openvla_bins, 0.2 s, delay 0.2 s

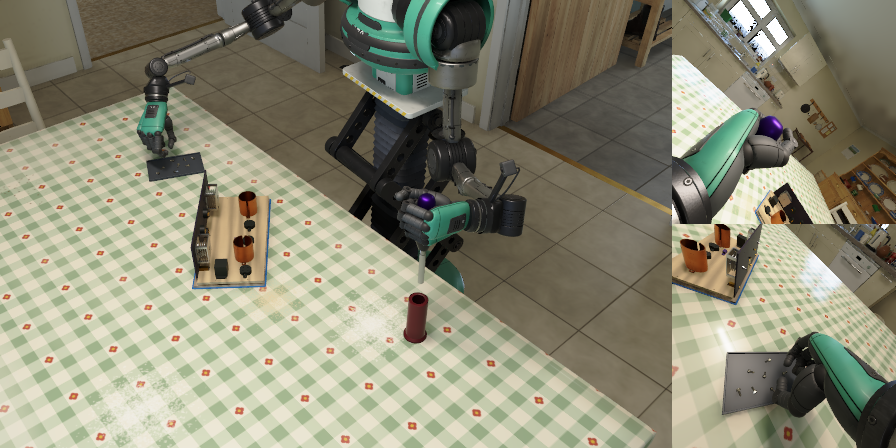R -450 -192 1853, 18 78 60, -25 63 -74, 8, tips 17 31 107, 18 64 108, 6 44 75, -10 40 66, -21 39 60. L 102 -44 1229, -89 -34 30, 44 -47 76, 0, tips 35 -63 103, 20 -36 70, 6 -35 70, -9 -31 66, -21 -30 64. Base. Camera 1069, -1 -77 -63

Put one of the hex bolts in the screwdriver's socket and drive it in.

135 137 133 126 123 117 22 128 128 128 128 128 128 128 128 128 128 128 128 128 128 128 128 128 128 128 128 128 0 128 128 128 128 128 128 128 128 128 128 128 128 128 128 128 128 128 128
